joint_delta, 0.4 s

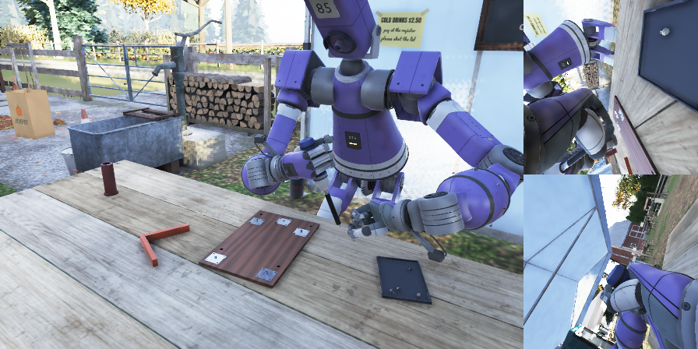R joints 62 5 -30 89 121 -50 22, 473 132 288, -56 72 42, 81 58 9, 0, tips 35 64 103, 20 38 68, 6 37 67, -9 34 62. L joints 70 54 -44 86 127 -85 -166, 475 166 81, 38 -80 -46, 92 38 9, 0, tips 18 -42 106, 19 -53 107, 7 -44 69, -10 -41 61. Torso joints 354. Base. Camera 1186 430 498, -77 -54 -35, -58 82 0

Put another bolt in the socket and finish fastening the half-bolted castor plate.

R495581469578468455535500t500502499i501507490m499507491r499510492 L486528506525501517525504t500509501i499492501m500502504r500501505 B500500500
